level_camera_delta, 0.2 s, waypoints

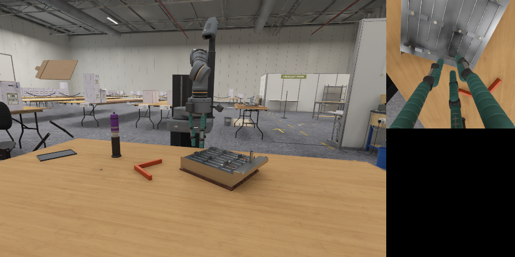R 31 218 780, 2 100 0, 33 0 -95, 34. Base. Camera 1086, 0 19 98, 100 -2 0

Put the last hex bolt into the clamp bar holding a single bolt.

R480497497500494500500 B500500500
